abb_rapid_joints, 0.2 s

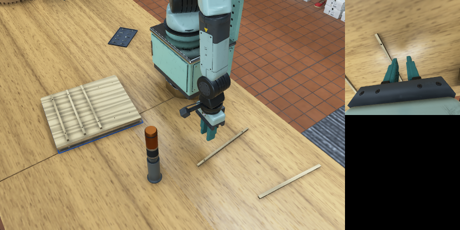R joints -63 46 4 129 -31 6 -79, 142 294 63, 0 0 -100, -8 -100 0, 24. Camera 645 818 912, -39 -57 -73, -82 57 -1
MoveAbsJ [-62.9,46.4,4.0,128.8,-31.2,5.9,-78.5], vmax, fine, tool0;
g_MoveTo 24.2;

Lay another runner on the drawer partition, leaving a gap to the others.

MoveAbsJ [-67.2,48.3,5.6,125.1,-32.4,8.1,-79.1], vmax, fine, tool0;
